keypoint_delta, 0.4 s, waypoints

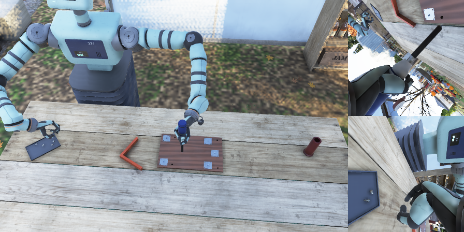R -570 1068 758, 43 86 -26, 52 0 85, 5, tips 15 27 90, 15 52 92, 5 36 62. L 45 922 613, 19 7 -98, 98 -11 18, 0, tips 31 -55 85, 17 -29 60, 4 -28 60. Base. Camera 1905, 0 77 64, 100 0 0

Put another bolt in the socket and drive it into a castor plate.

R460501475485516539472516545t500500500i500500500m500500500 L554520473566502530570502518t497492495i500493484m500491488
